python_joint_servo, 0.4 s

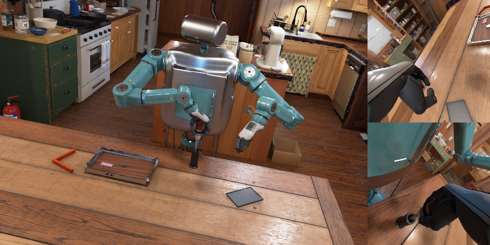R joints 72 21 -81 122 74 -67 -7, 286 48 191, 3 -3 -100, -24 97 -3, 25, tips 16 26 124, 24 66 125, 6 66 124. L joints 42 54 -25 120 63 -81 12, 475 251 242, 0 0 -100, -86 51 0, 2, tips 18 -35 107, 18 -60 108, 7 -43 74. Torso joints 319. Base. Camera 1663 115 911, -89 -9 -44, -16 98 12
right.servo_j([1.265, 0.362, -1.409, 2.136, 1.287, -1.168, -0.122])
right.gripper.move(0.025)
right.move_thumb(0.016, 0.026, 0.124)
right.move_index(0.024, 0.066, 0.125)
right.move_middle(0.006, 0.066, 0.124)
left.servo_j([0.739, 0.936, -0.443, 2.097, 1.094, -1.407, 0.215])
left.gripper.move(0.002)
left.move_thumb(0.018, -0.035, 0.107)
left.move_index(0.018, -0.060, 0.108)
left.move_middle(0.007, -0.043, 0.074)
torso.move(0.319)
base.move(0.000, 0.000, 0.000)

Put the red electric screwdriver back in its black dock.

right.servo_j([1.233, 0.369, -1.434, 2.124, 1.251, -1.145, -0.140])
right.gripper.move(0.011)
right.move_thumb(0.019, 0.058, 0.111)
right.move_index(0.021, 0.053, 0.121)
right.move_middle(0.006, 0.052, 0.118)
left.move_index(0.018, -0.059, 0.108)
